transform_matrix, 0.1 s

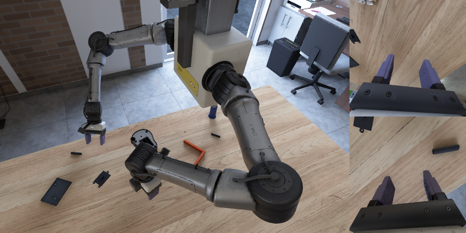R 547 -86 806, 25 44 -86, 87 -49 0, 62. L 398 351 1018, 0 0 -100, -32 95 0, 55. Base. Camera 450 662 1701, -29 -61 -73, -91 41 2
right matrix: 0.417 0.875 0.248 0.547 0.753 -0.485 0.445 -0.086 0.509 0.001 -0.861 0.806; gripper: 0.062
left matrix: -0.948 -0.318 0.001 0.398 -0.318 0.948 -0.001 0.351 -0.001 -0.001 -1.000 1.018; gripper: 0.055
base: 0.000 0.000 0.000

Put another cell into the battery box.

right matrix: 0.416 0.875 0.249 0.550 0.753 -0.485 0.445 -0.086 0.510 0.003 -0.860 0.807
left matrix: -0.948 -0.318 0.003 0.401 -0.318 0.948 -0.001 0.351 -0.002 -0.002 -1.000 1.019
base: 0.030 -0.001 0.000
